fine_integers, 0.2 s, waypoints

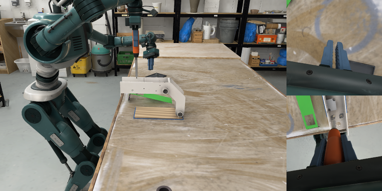R 414 -108 349, 1 0 -100, 3 -100 0, 29. L 481 313 107, -1 -50 -87, -67 65 -37, 8. Base. Camera 487 -1218 560, -3 92 -39, 100 4 0
41392,-10823,34875,31412,394,160,2906,48058,31345,10665,10259,-26752,7101,771,0,0,0

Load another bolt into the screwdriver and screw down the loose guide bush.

41406,-10030,30878,31420,8,158,35,49984,41431,8097,6157,-30200,3013,886,1,31,2
